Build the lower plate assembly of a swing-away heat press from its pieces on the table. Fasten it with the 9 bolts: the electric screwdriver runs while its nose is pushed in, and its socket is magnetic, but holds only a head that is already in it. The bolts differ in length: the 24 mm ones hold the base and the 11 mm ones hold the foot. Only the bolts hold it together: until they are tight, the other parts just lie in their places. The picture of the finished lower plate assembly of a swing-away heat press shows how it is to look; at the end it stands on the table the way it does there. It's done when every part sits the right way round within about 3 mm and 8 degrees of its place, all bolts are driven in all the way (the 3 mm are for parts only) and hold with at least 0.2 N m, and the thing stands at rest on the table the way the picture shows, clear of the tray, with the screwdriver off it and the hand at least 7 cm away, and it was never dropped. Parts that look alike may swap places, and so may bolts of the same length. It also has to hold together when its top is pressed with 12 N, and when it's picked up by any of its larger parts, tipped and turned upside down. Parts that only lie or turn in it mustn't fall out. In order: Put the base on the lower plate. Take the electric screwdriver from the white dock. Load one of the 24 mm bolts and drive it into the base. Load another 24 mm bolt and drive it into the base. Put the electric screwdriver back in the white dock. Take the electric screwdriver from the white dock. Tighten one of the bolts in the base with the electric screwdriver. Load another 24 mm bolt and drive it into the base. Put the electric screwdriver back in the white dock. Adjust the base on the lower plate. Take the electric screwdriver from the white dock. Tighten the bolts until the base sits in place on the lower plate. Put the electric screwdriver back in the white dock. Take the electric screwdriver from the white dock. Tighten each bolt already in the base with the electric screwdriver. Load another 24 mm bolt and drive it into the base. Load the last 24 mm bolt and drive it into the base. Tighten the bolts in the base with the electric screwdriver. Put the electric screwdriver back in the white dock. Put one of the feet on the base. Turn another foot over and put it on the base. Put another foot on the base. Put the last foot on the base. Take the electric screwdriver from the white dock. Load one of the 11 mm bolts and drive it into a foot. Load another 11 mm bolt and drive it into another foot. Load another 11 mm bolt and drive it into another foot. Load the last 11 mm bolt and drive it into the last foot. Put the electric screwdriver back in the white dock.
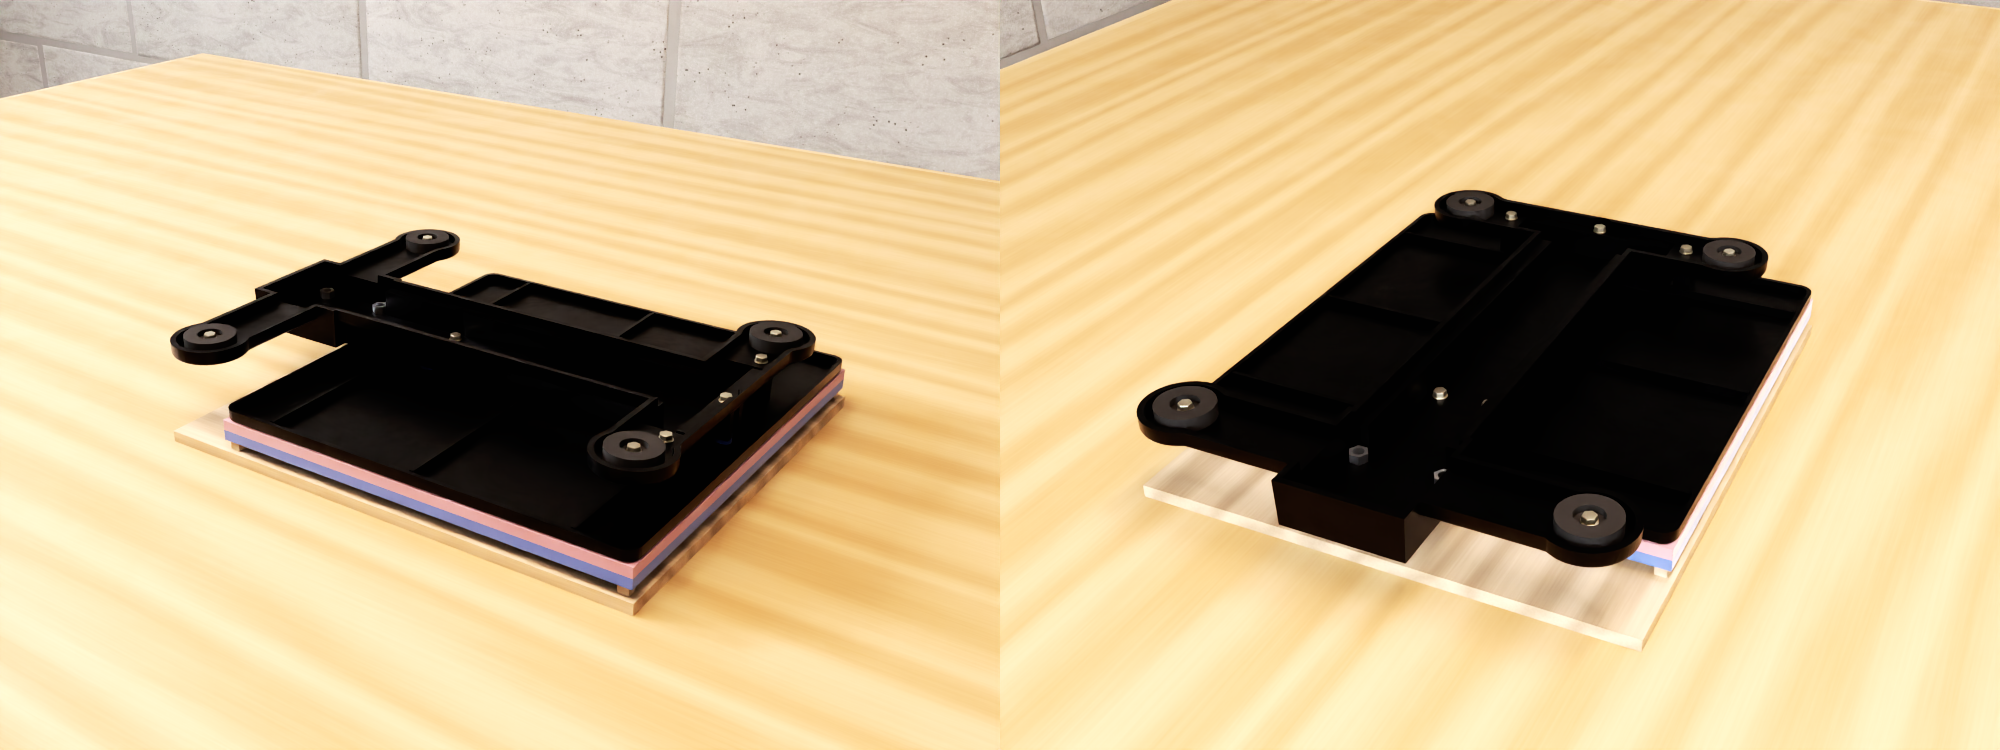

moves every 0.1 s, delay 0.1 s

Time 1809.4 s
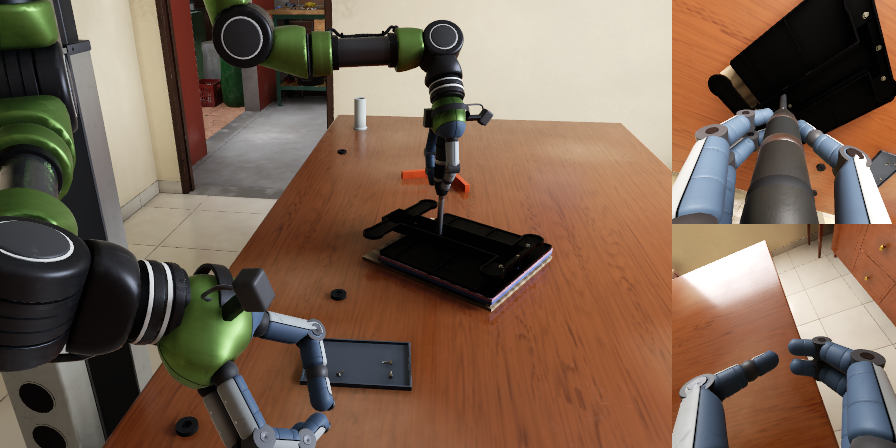C525 R494580333573566483465515408010t500486630i512513631m488513631e412530403 L545591493498600500516500401019t500519645i512480645m488485645e457528506

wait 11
L498502500
L498500500
L498496500
L498490500
L498483500
L499475501
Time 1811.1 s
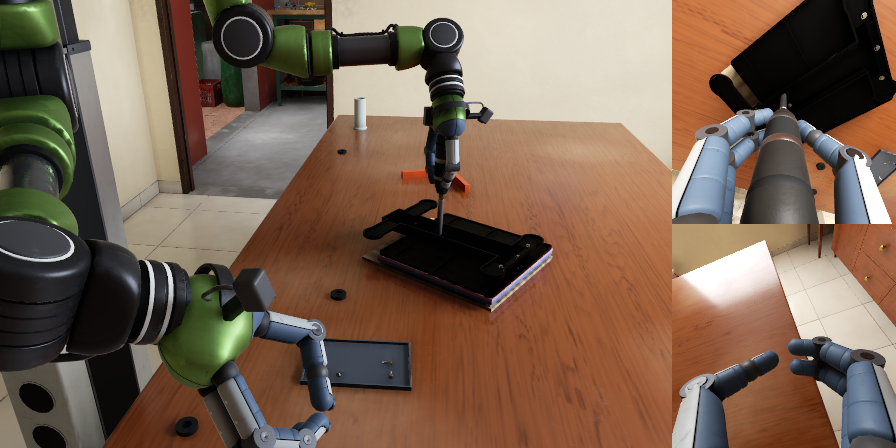C525 R495580333573566483465515408010t500486630i512513631m488513631e412530403 L545590493498600500516500401019t500519645i512480646m488485645e457528506

L498474501
L498478501
L499486500
hold
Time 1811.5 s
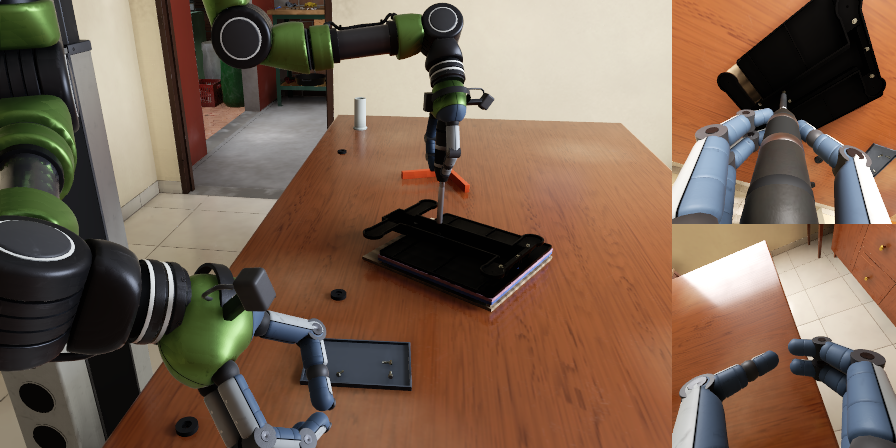C525 R494580333573566483465515408010t500486630i512513631m488513631e412530403 L544583493498600500516500401019t500519645i512481646m488485645e456528506

hold
hold
hold
hold
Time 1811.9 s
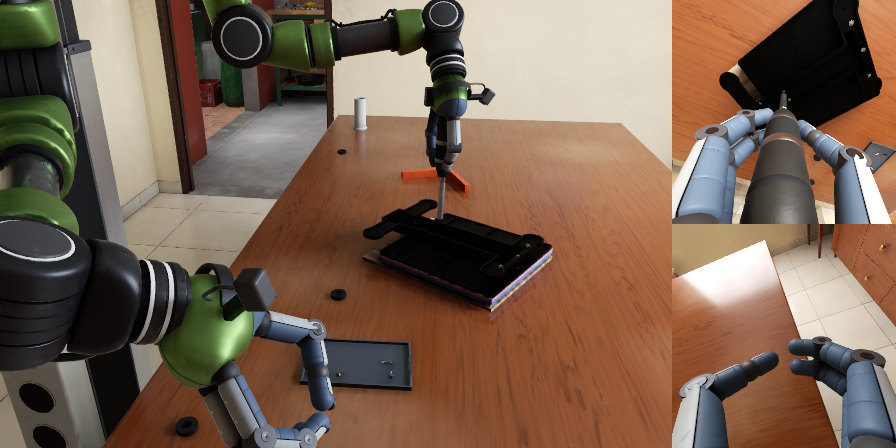C525 R494580333573566483465515408010t500486630i512513631m488513631e412530403 L545582493498600500516500401019t500519645i512481646m488485645e457528506

hold
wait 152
B500502500
B499509500
B498520500
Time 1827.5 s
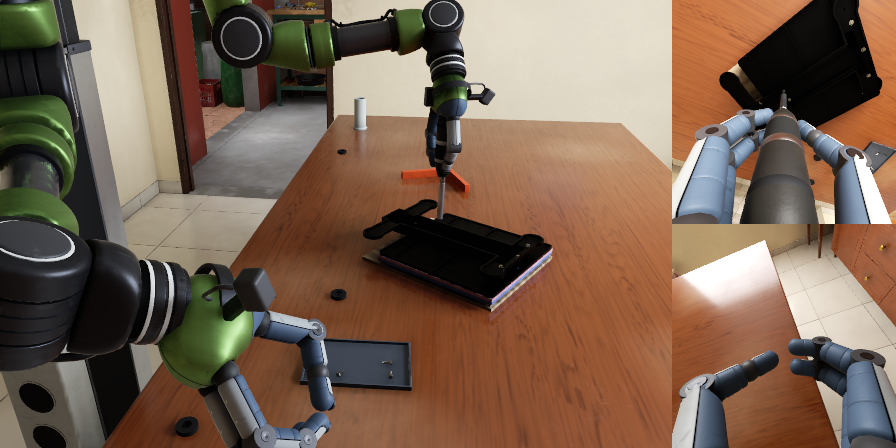C525 R494580333573566483465516408010t500486630i512513631m488513631e413530404 L545582493498600500516500401019t500519645i512481646m488485645e457528508

B497531500
B497541500
B496550500
B495557501
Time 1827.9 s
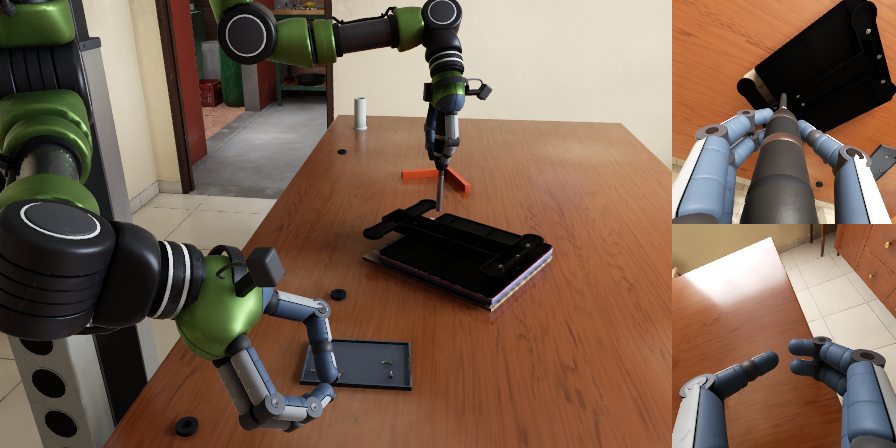C525 R496580347573566483465516408010t500486630i512513631m488513631e414530421 L546582507498600500516500401019t500519645i512481646m488485645e459528524

B494562501
B494565500
B494566500
B494566500
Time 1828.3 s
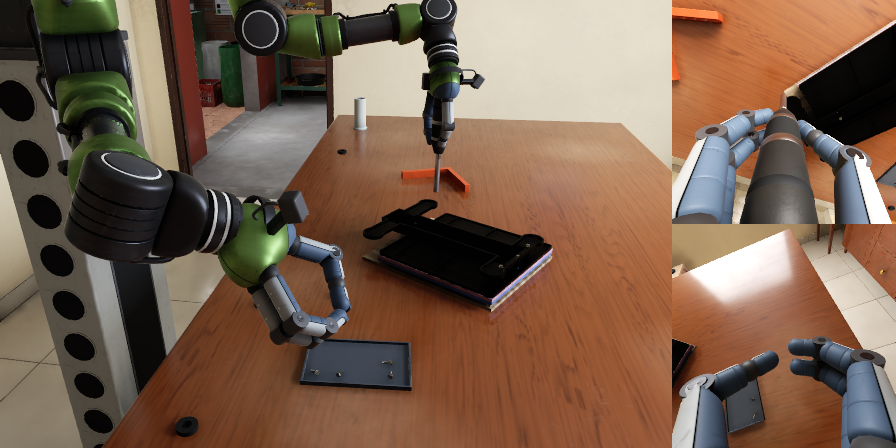C525 R499580374573566483465515408010t500486630i512513631m488513631e417530447 L549582534498600500516500401019t500519645i512481646m488485645e461528551

B494565500
B494562500
B495556501
B496549501
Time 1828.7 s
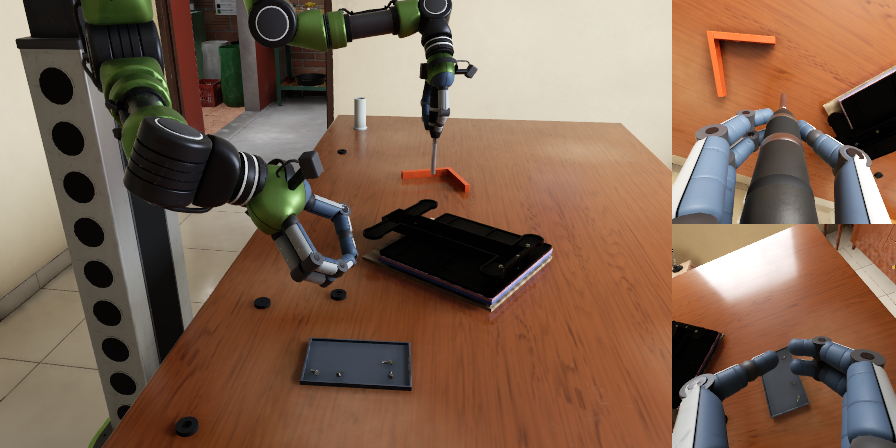C525 R502580401573566483465515408010t500486630i512513631m488513631e420530473 L552582561497600500516500401019t500519645i512481646m488485645e464528577

B497540500
B497531500
B498520500
B499509500
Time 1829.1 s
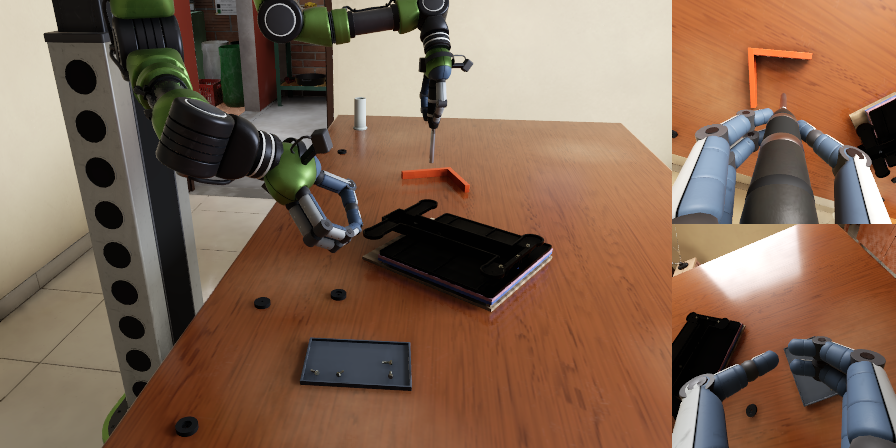C525 R504580417573566483465515408010t500486630i512513631m488513631e421530487 L553582577497600499516500401019t500519645i512481646m488485645e465528591

hold
hold
hold
hold
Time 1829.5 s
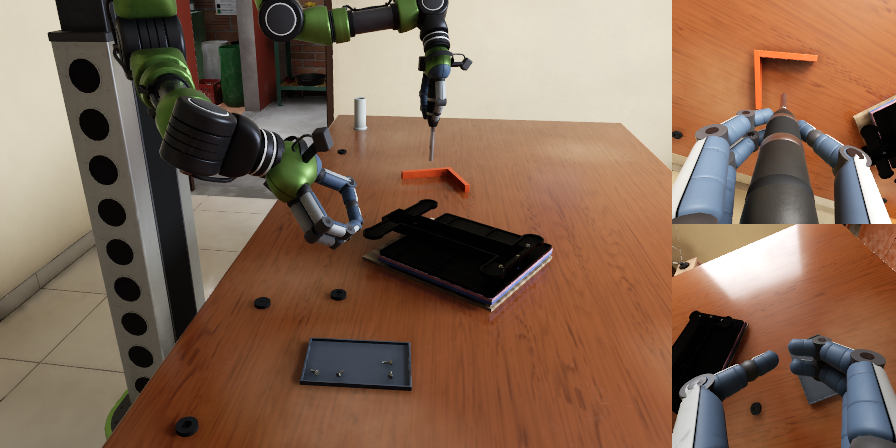C525 R504580417573566483465516408010t500486630i512513631m488513631e421530487 L553582577498600500516500401019t500519645i512481646m488485645e466528591

hold
hold
hold
hold
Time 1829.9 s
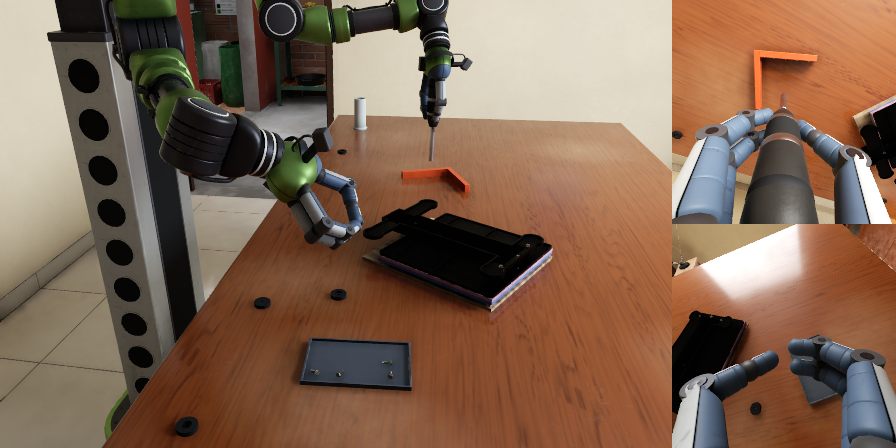C525 R504580418573566483465515408010t500486630i512513631m488513631e421530488 L553582578498600500516500401019t500519645i512481646m488485645e465528591

hold
hold
hold
hold
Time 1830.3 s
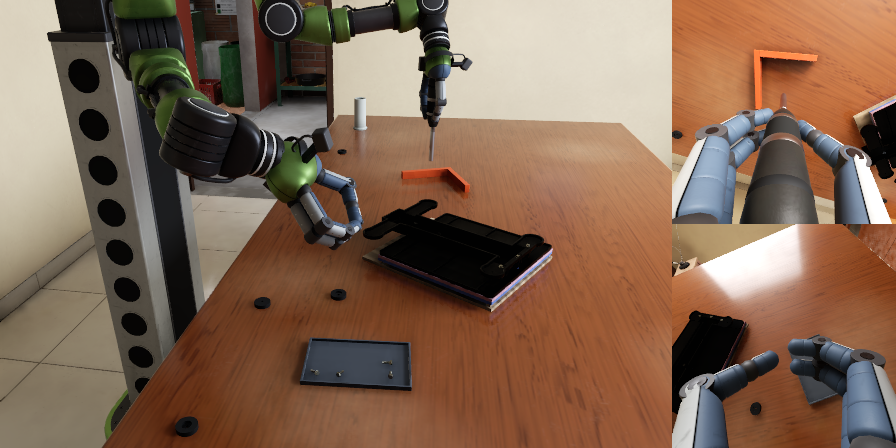C525 R504580417573566483465515408010t500486630i512513631m488513631e421530488 L553582578498600500516500401019t500519645i512481646m488485645e465528591

hold
hold
hold
hold
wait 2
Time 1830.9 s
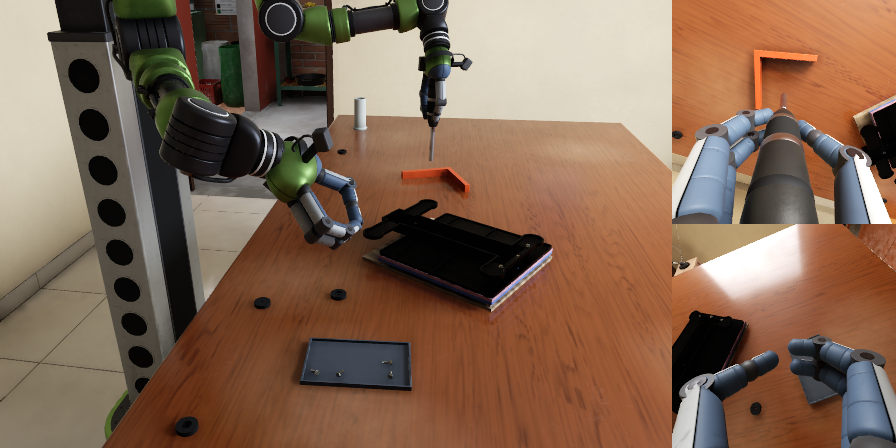C525 R504580418573566483465515408010t500486630i512513631m488513631e421530488 L553582578498600500516500401019t500519645i512481646m488485645e465528591

hold
hold
Lm500521489
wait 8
L498498503500499500500
L497497507500498499500
L495496516500495499500
L492494527500491498500
L488492540501486498500
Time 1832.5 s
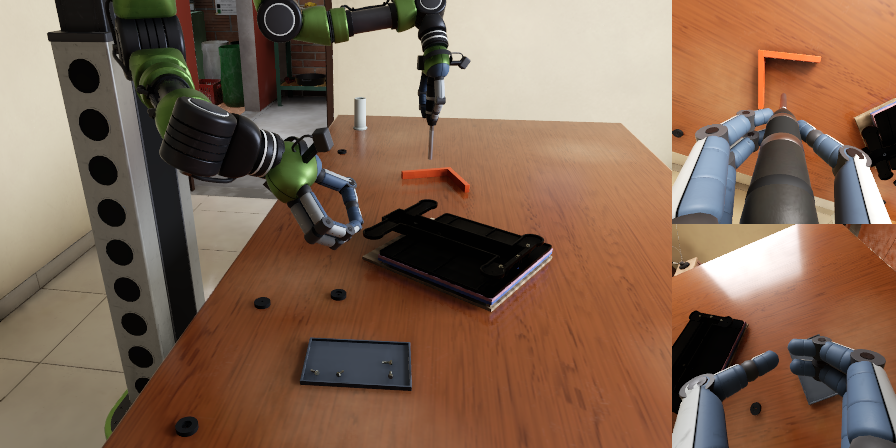C525 R504580418573566483465515408010t500486630i512513631m488513631e421530488 L552581581498600500521500402019t500519645i512481646m488485645e464528592

L484490552501482498500
L482489560501478497500
L481488565501476497500
L480488567502475497500
